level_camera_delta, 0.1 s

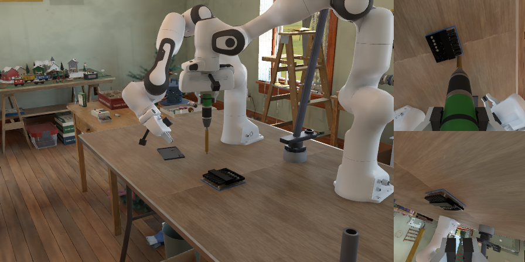R -120 505 1510, 62 72 -29, 11 29 95, 7. L 31 309 1382, -1 100 -1, -96 -1 -29, 35. Camera 635, -1 30 96, 100 2 0

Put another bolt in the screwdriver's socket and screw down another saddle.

R496517549501489522501 L536530519500500500465
